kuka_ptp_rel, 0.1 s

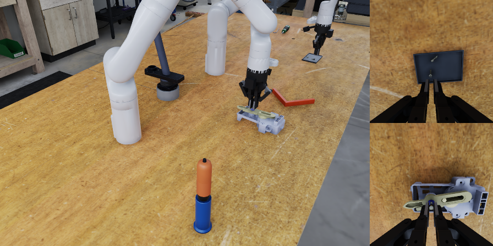R joints 52 38 11 99 -11 44 -132, 391 11 80, -1 1 -100, 99 -11 -1, 8. L joints -21 57 49 81 -45 63 -93, 447 737 59, 0 0 -100, 14 99 0, 8. Camera 751 -1003 692, -46 69 -56, 84 55 -1

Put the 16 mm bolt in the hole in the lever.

R: PTP_REL {A1 -0.01, A2 0.11, A3 -0.02, A4 0.03, A5 -0.03, A6 -0.14, A7 0.03}
R: GRIP(0.1)
L: PTP_REL {A1 -0.17, A2 0.01, A3 -0.17, A4 0.67, A5 -0.18, A6 -0.60, A7 0.58}
L: GRIP(9.0)
